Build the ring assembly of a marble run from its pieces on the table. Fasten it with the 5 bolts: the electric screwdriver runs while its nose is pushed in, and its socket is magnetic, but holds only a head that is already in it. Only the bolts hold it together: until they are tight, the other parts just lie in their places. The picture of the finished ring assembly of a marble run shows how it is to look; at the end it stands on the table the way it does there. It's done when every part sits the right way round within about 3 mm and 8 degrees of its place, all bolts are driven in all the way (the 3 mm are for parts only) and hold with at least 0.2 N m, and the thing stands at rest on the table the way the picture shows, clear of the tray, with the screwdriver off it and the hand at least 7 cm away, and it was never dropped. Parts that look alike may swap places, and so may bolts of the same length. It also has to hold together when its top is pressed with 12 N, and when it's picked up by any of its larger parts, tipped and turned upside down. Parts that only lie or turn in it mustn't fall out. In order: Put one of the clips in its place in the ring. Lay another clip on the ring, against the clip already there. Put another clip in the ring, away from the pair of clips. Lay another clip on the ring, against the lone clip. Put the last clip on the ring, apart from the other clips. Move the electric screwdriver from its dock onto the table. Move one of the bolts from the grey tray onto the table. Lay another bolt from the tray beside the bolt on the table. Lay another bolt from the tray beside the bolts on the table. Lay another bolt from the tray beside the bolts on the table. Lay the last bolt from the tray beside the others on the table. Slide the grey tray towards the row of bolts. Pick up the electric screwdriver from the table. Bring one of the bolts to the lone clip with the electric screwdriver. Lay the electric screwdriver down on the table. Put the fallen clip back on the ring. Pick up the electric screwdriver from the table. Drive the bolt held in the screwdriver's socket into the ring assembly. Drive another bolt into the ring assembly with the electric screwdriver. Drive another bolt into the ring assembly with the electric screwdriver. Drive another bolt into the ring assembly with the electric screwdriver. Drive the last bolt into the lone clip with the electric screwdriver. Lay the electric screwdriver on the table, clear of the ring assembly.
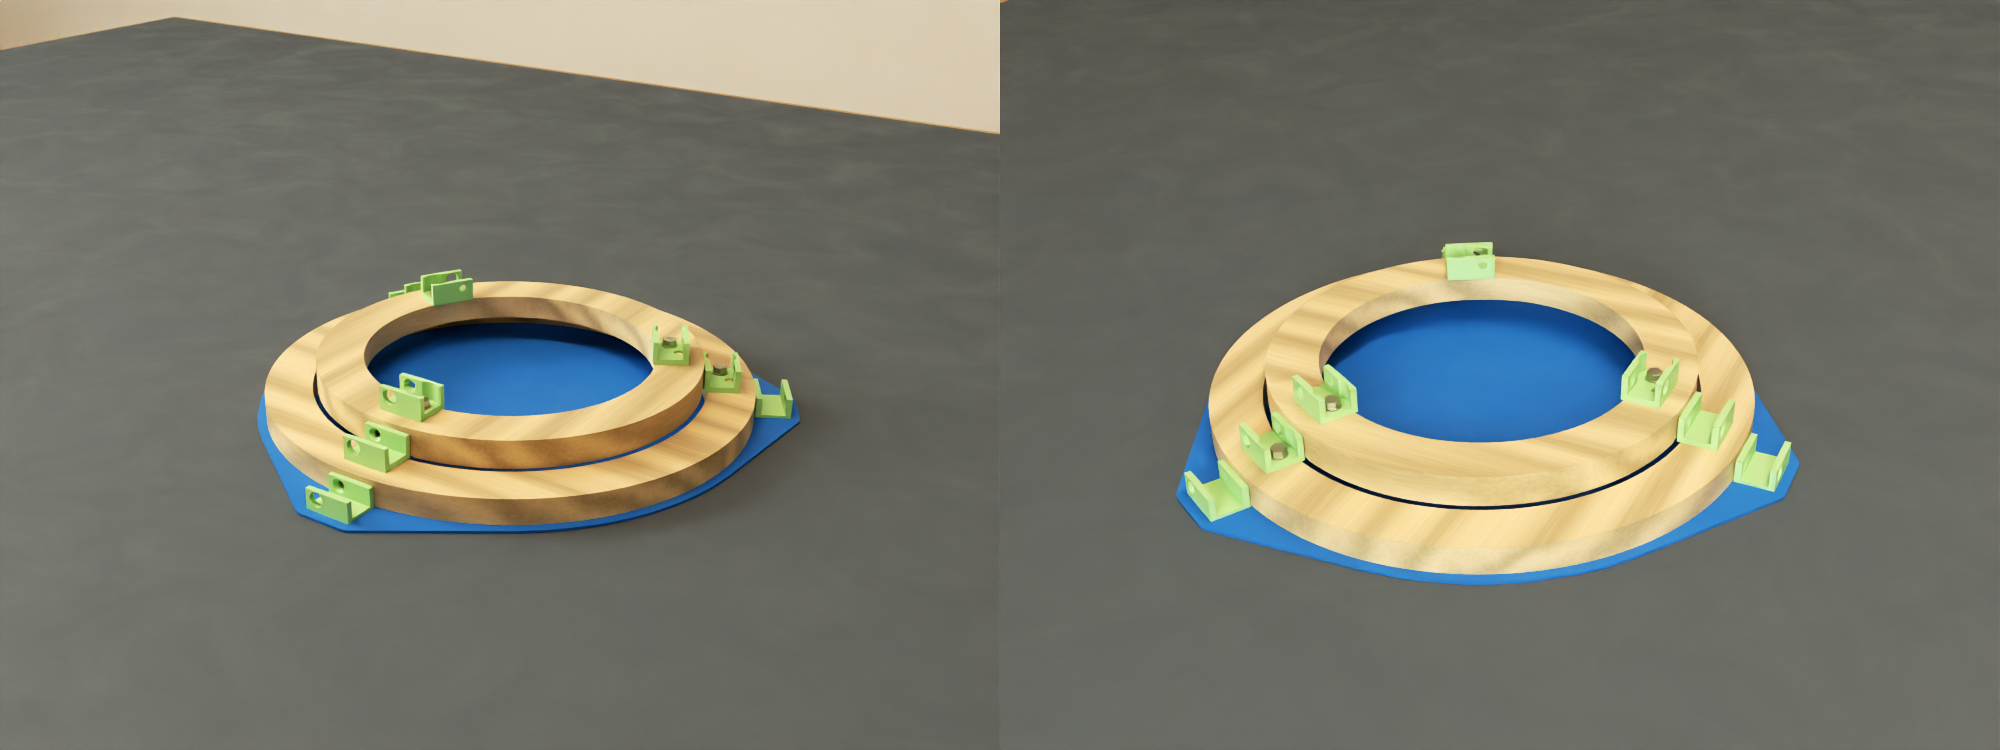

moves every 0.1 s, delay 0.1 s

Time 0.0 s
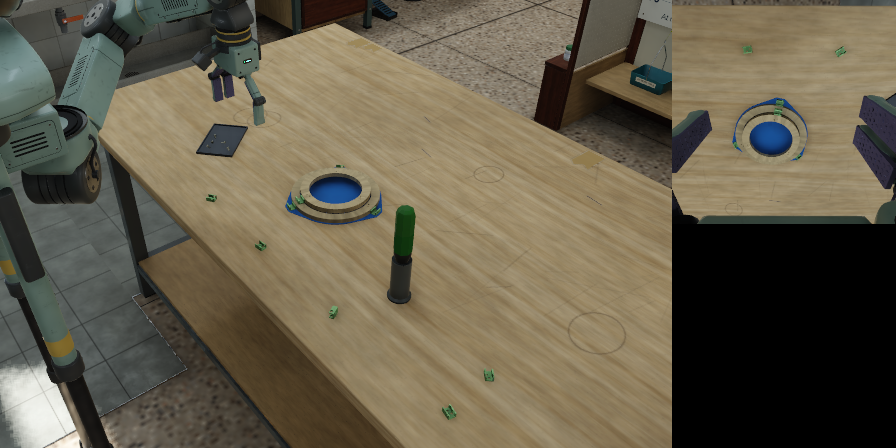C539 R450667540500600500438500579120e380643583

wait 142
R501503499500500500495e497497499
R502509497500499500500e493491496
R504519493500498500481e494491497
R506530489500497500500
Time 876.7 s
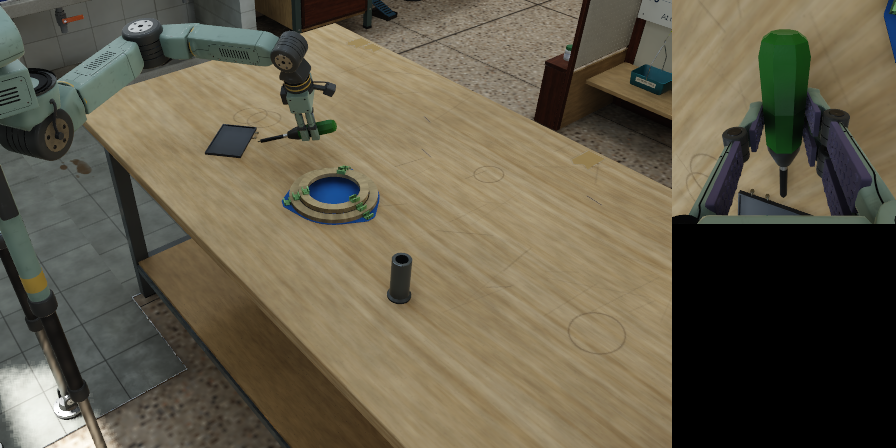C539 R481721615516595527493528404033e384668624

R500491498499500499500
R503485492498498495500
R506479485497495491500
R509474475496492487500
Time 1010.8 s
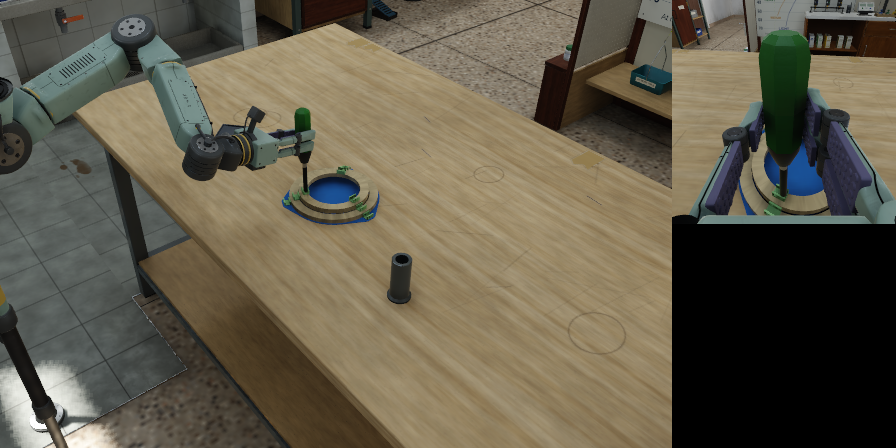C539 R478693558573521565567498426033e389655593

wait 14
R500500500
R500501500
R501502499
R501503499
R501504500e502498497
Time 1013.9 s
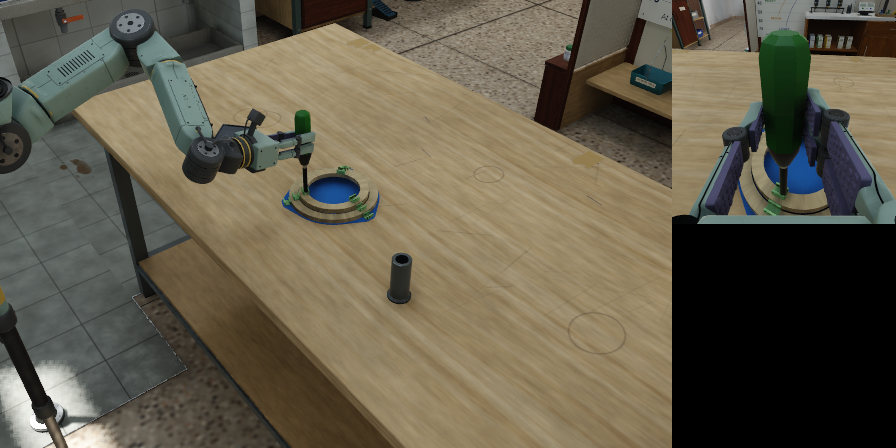C539 R478694558573520566567499426033e390651591

hold
hold
hold
hold
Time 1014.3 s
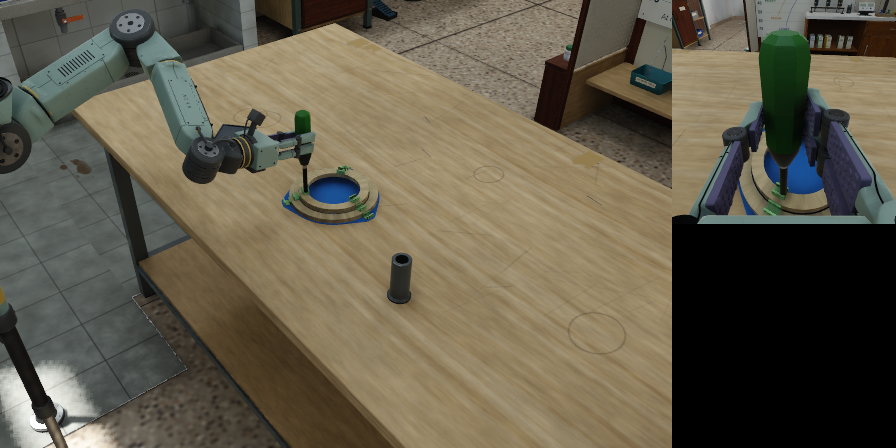C539 R478694558573520566567499426033e390651591

hold
hold
hold
hold
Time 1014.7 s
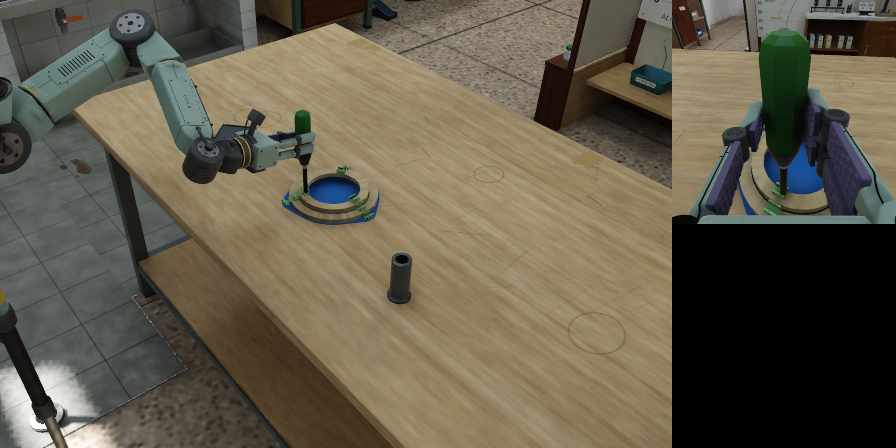C539 R478694558573520566567499426033e390652591

hold
R501503501
R501504501
hold
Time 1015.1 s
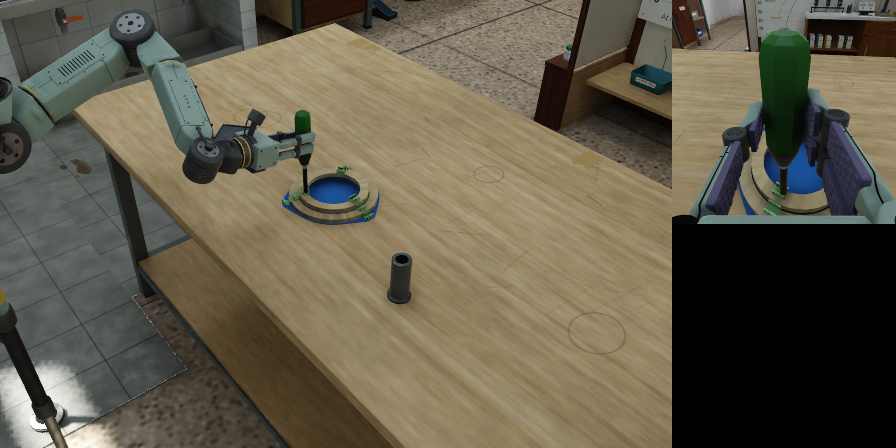C539 R478695558573521566567499426033e390652591

hold
hold
R501504501
hold
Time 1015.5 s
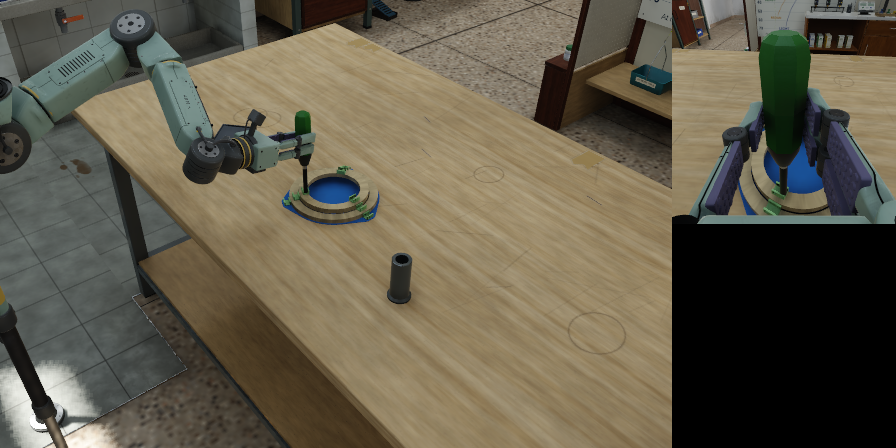C539 R478695558573521566567499426033e390652591

hold
R500504501
hold
Re501499498
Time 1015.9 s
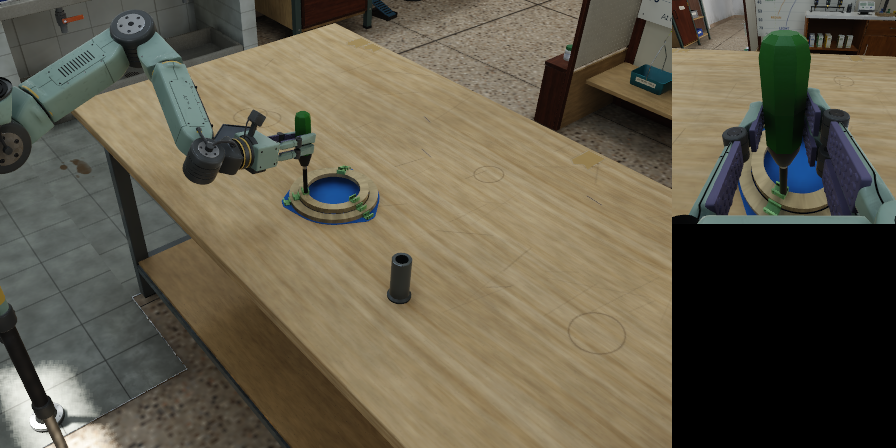C539 R478695558573520566567499426033e390652591

R501504501
hold
R501505501
hold
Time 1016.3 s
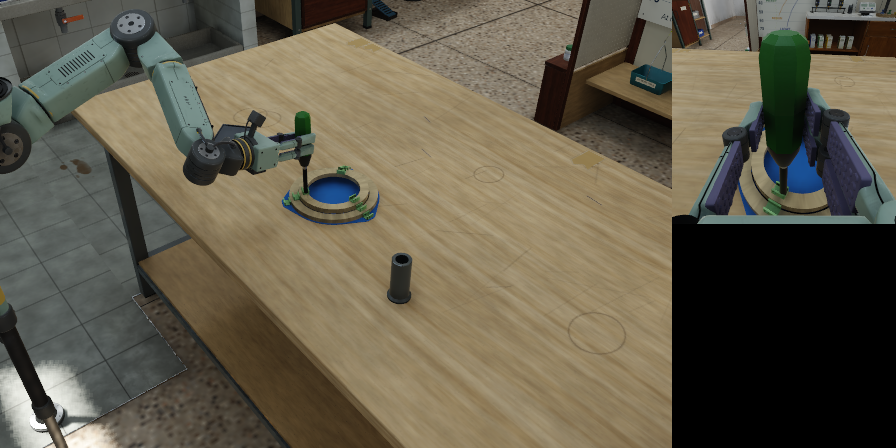C539 R478695558573520566567499426033e390651590

R501505500
hold
hold
R501504501
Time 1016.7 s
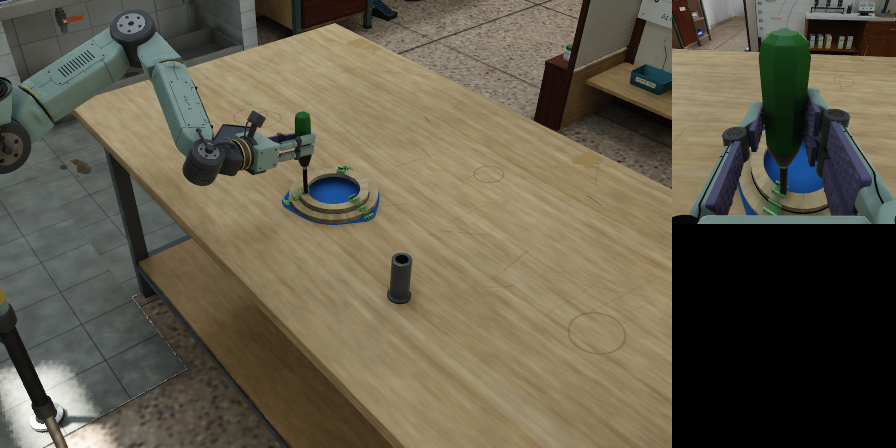C539 R478695558573520566567499426033e390651590

hold
hold
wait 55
R501501500
R501497500
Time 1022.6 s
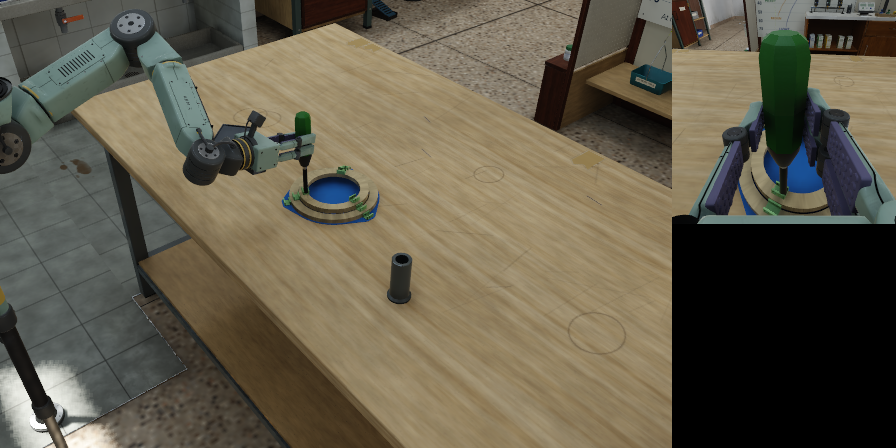C539 R478695558573520566567499426033e390651590

R500497504496500500500
R499499509492500498500
R496500514488500497500
R495501516486500496500
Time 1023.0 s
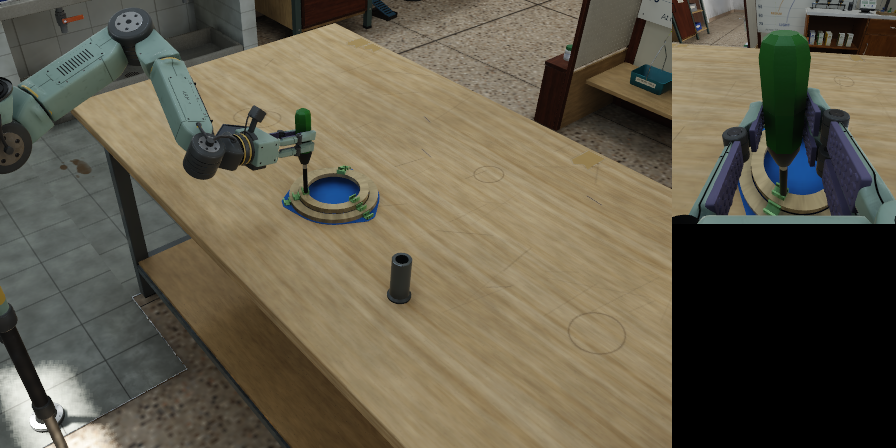C539 R478694561573524564567493426033e386652595

R495502519484500495500
R495504519483500495500e474510523
R495504517485499496500
R496504514487499496500
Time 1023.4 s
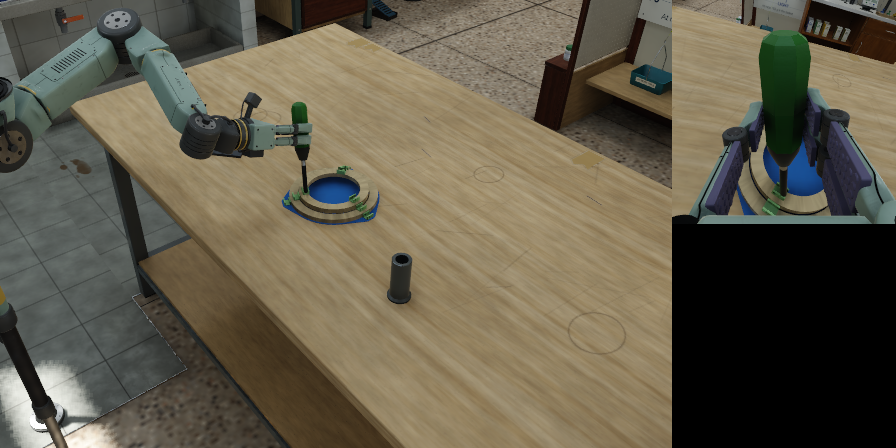C539 R476695568575534557566473430033e375656604

R497503509491500497500
R498501505494500498500
R500498501
R500494500
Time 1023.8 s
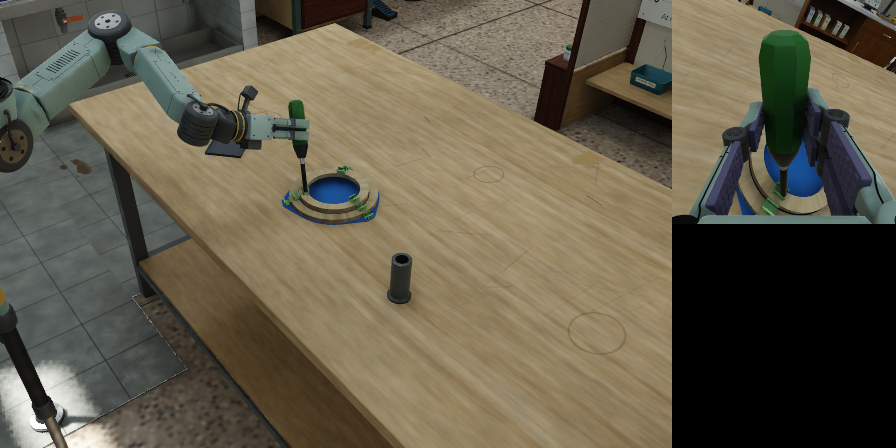C539 R475697572575538554566464434033e371658607

R499490499
R499489500
R499492501
hold
